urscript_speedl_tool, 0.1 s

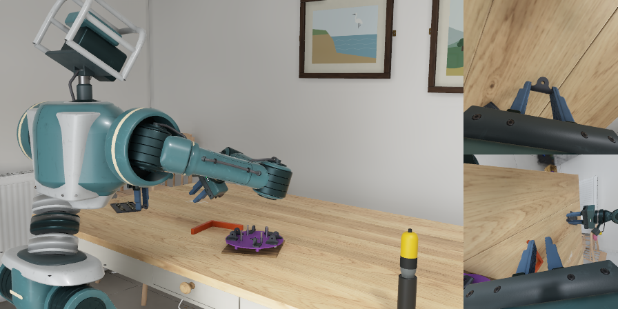R -116 384 1718, -56 64 53, -47 -77 44, 18. L -336 487 2013, 4 100 -3, -43 -1 -90, 36. Base. Camera 543, 0 14 99, 100 0 0

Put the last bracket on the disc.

speedl(in_tool([-0.004, -0.001, 0.001, 0.00, 0.00, 0.00]), a=5) # right
rq_move(213) # right
speedl(in_tool([0.185, 0.101, -0.003, -0.21, 0.82, 0.19]), a=5) # left
rq_move(191) # left
set_base([0.000, 0.000, 0.00])
